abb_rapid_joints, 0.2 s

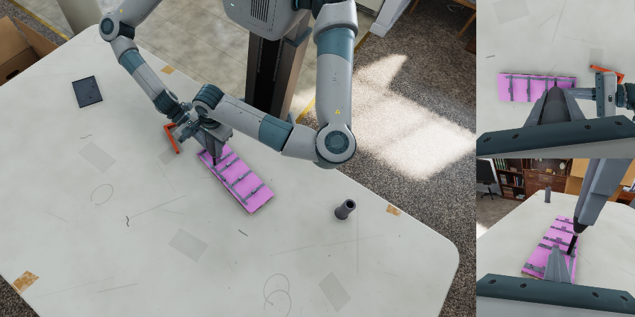R joints 50 29 -91 102 -98 21 -36, 467 122 32, 0 87 -49, 100 0 1, 0. L joints 70 36 -81 118 -105 95 -100, 503 141 139, -1 0 -100, -1 -100 0, 37. Torso joints 745. Base. Camera 890 501 1056, -39 -26 -88, -60 80 3
T_ROB_R: MoveAbsJ [50.1,28.7,-91.4,101.6,-97.9,20.7,-35.9], vmax, fine, tool0;
T_ROB_R: g_MoveTo 0.0;
T_ROB_L: MoveAbsJ [69.8,36.3,-80.8,118.2,-105.1,95.0,-100.3], vmax, fine, tool0;
T_ROB_L: g_MoveTo 37.4;
Set_torso [744.5];
Set_base [0.0,0.0,0.0];

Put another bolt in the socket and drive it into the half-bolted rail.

T_ROB_R: MoveAbsJ [50.1,28.5,-91.5,101.4,-98.5,21.0,-35.3], vmax, fine, tool0;
T_ROB_L: MoveAbsJ [69.5,36.3,-80.9,118.2,-105.4,94.7,-100.4], vmax, fine, tool0;
T_ROB_L: g_MoveTo 0.4;
Set_base [0.0,-0.1,0.0];
